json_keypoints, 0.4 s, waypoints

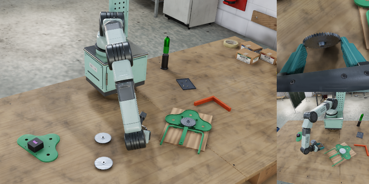R 395 -128 793, -65 56 -52, 65 76 0, 73. Camera 1353 -860 1736, -68 51 -52, 57 82 5
{"arm": {"points": [472.8, -194.8, 855.2, 364.7, -163.1, 793.0, 425.3, -92.6, 793.0]}}

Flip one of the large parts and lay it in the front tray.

{"arm": {"points": [479.1, -200.9, 864.3, 378.8, -173.9, 789.5, 436.8, -106.4, 789.0]}}
